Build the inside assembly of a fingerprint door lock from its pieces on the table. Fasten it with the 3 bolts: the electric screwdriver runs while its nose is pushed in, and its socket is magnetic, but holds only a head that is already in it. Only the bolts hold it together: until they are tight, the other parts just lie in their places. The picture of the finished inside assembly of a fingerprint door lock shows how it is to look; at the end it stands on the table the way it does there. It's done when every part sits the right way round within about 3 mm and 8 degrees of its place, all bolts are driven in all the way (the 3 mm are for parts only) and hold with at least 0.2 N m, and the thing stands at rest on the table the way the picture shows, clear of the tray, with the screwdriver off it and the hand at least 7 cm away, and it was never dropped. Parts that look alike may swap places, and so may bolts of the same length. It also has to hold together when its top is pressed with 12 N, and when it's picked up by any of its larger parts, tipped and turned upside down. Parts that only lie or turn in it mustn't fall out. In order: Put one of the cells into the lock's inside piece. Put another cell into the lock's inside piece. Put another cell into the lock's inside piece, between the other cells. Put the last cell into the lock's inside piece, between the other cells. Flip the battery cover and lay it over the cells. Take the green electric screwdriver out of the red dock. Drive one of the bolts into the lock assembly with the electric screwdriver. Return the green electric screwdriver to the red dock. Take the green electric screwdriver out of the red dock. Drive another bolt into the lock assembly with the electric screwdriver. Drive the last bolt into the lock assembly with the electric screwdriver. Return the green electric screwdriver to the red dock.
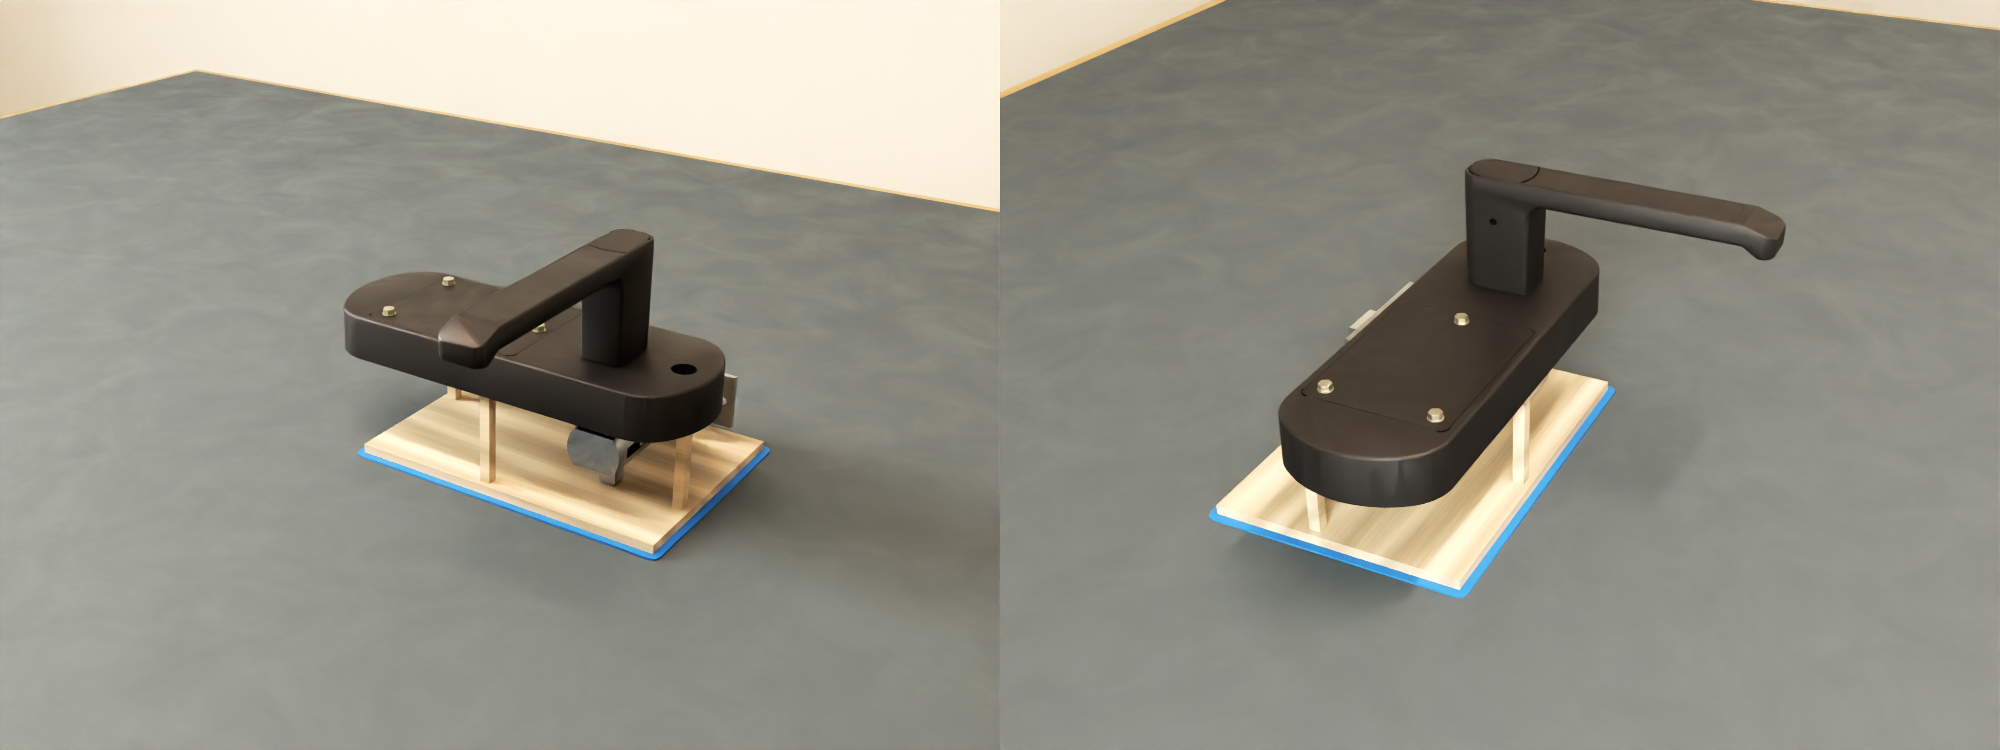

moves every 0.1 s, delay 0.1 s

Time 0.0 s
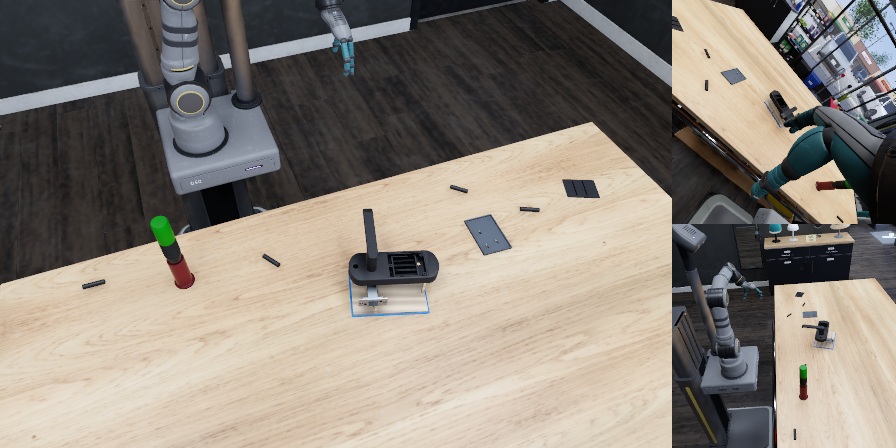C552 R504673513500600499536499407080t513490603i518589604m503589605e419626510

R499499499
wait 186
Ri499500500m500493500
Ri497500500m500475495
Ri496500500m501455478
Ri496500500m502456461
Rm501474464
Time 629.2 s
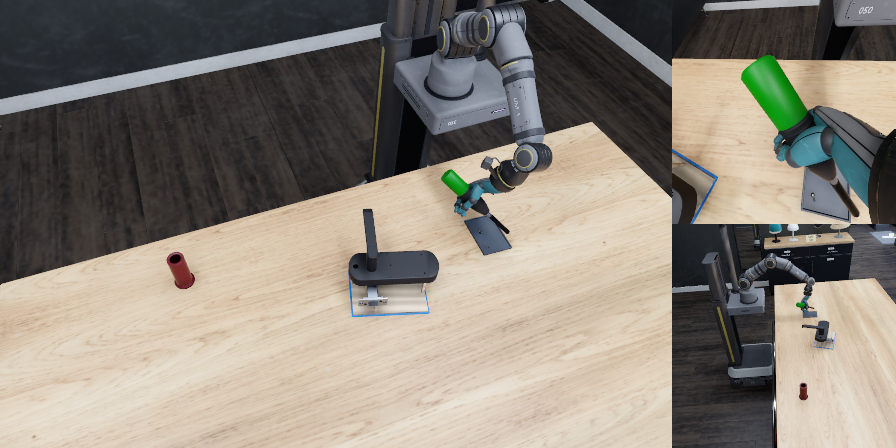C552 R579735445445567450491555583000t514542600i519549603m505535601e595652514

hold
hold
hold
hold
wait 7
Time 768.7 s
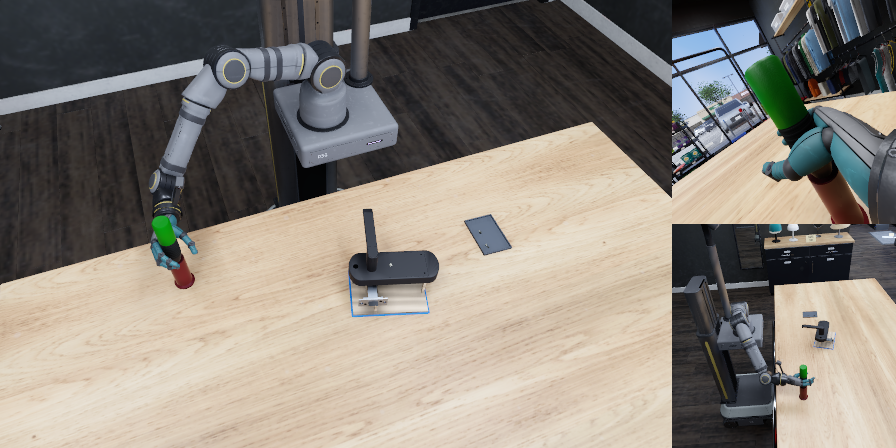C552 R418725405574521436437488423036t513514605i520566606m506561605e438670501

Rt500504500i500494500m500495500
Rt500505500i500493500m500495500
Rt500505500i500499500m500495500
Rt500505500m500495500
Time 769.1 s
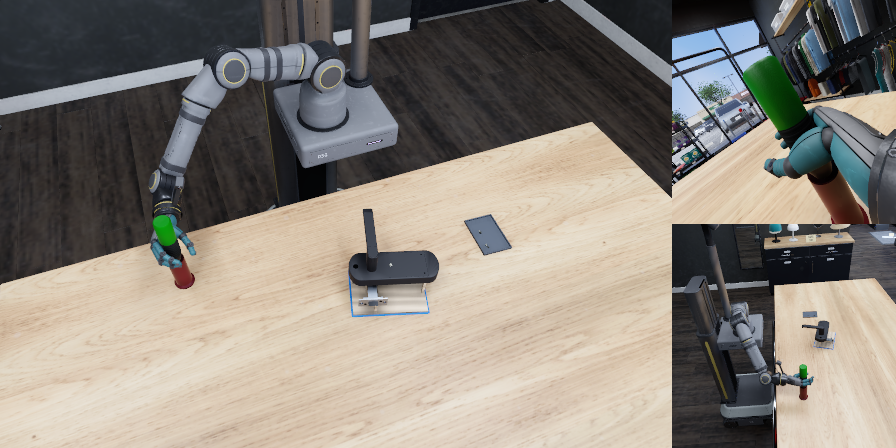C552 R418725405574521436437488423025t513519605i520559606m506555605e438670501

Rt500505500m500495500
Rt500505500m500495500
Rt500505500m500495500
Rt500505500m500495500
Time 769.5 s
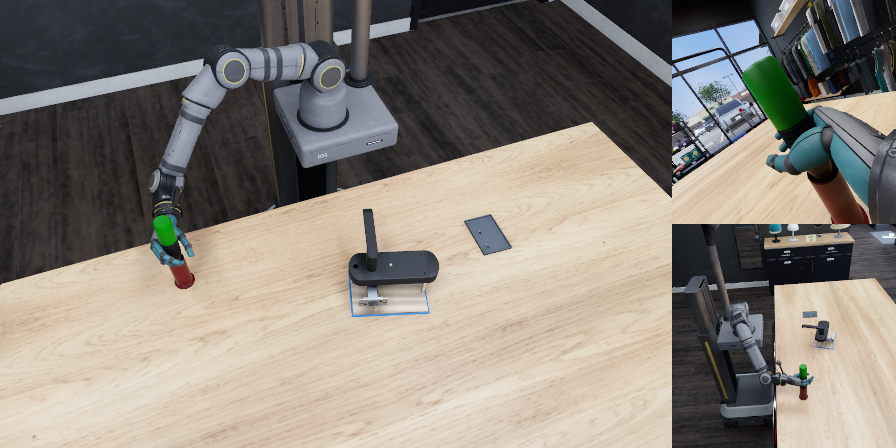C552 R418725405574521436437488423017t513525605i520560606m506549605e438670501

Rt500505500m500495500
Rt500505500m500496500
Rt500505500
Rt500505500
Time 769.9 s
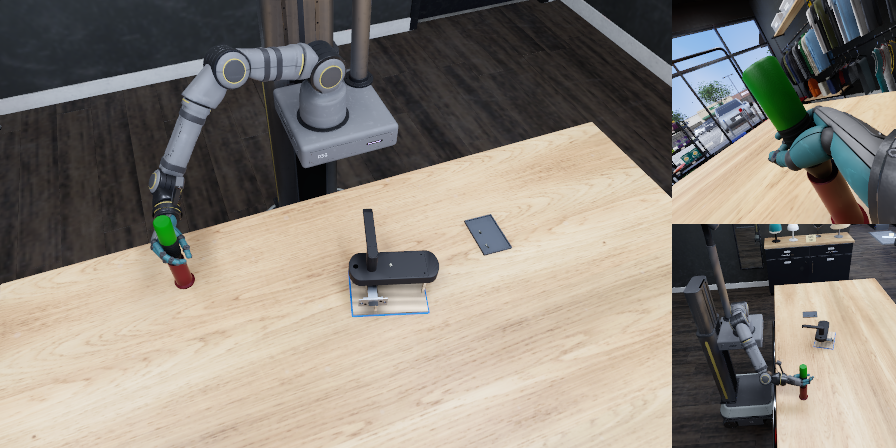C552 R418725405574521436437488423008t513530605i520560606m506543606e438670501

Rt500508497i500494499m499496498
Rt502517492i499488497m499491495
Rt503526486i498484495m498486491
hold
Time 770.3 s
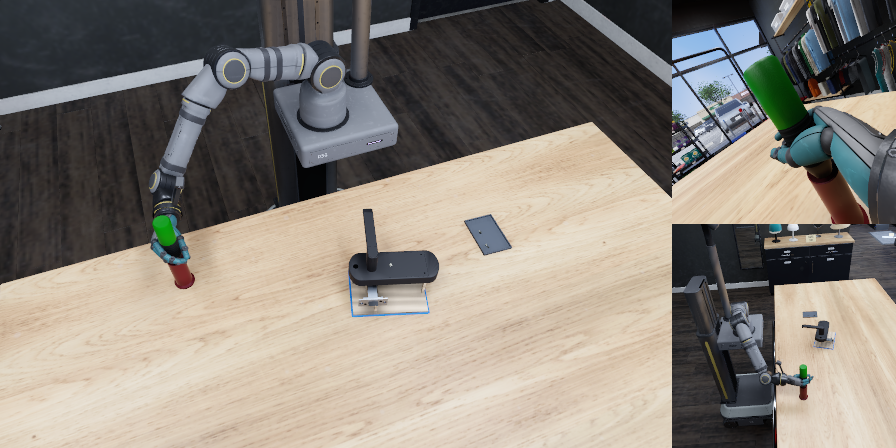C552 R418725405574521436437488423000t514536603i520555605m505541605e438670501

Rt501519490i499493498m498489493
Rt500516492m499494497
R500500500m499495498
Ri499493498
Rt500516492
hold
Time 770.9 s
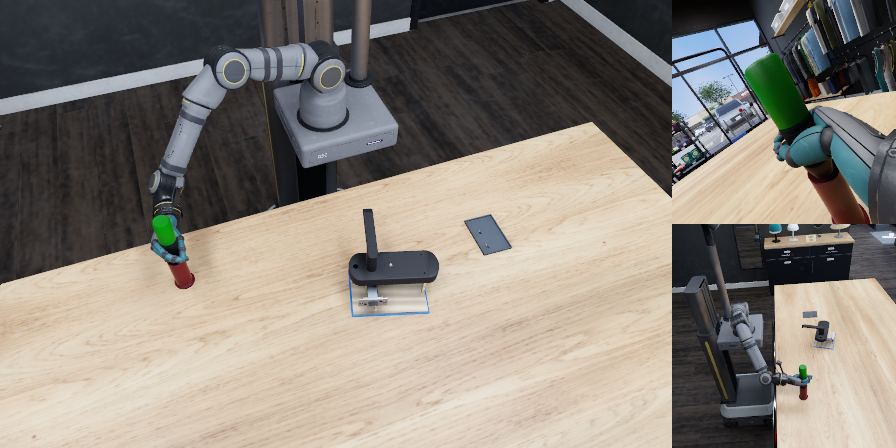C552 R418725405574521436437488423000t515541601i519550603m505534601e438671501

Rt499516492
hold
Rm499496498
Rt498516492
hold
hold
hold
hold
Rt497516492
hold
Rm499497499
hold
Rt496516492
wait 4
Rt495516492m499498500
hold
Rt495515492m500498499
Ri500493497m500496498
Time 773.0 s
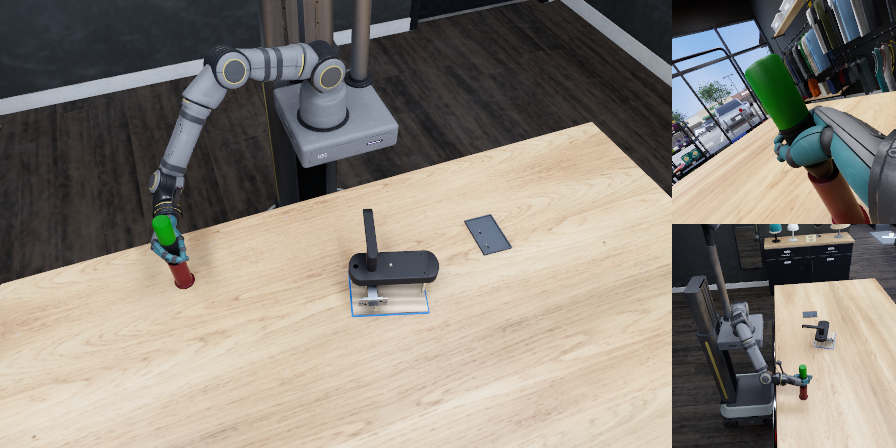C552 R418725405574521436437488423000t513541601i519549603m504534601e438670501

hold
Rt497514493
Ri499494498m500497499
Rt495515493m500498500
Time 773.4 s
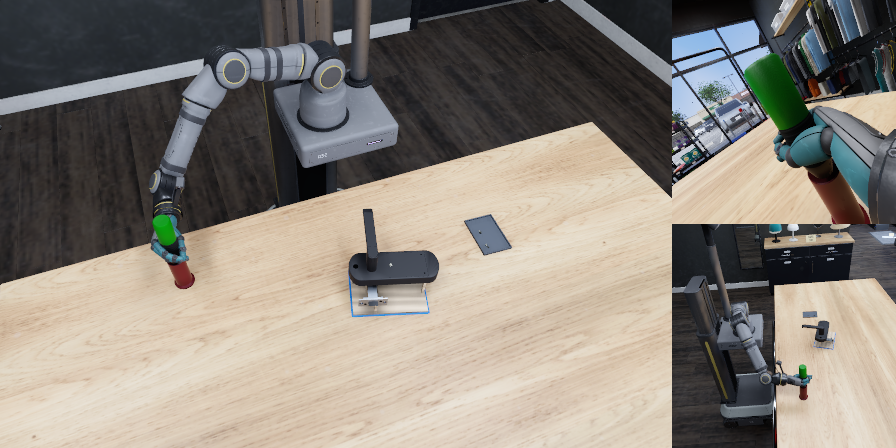C552 R418725405574521436437488423000t514541600i519548602m504534601e438670501

hold
Rm500498499
hold
hold
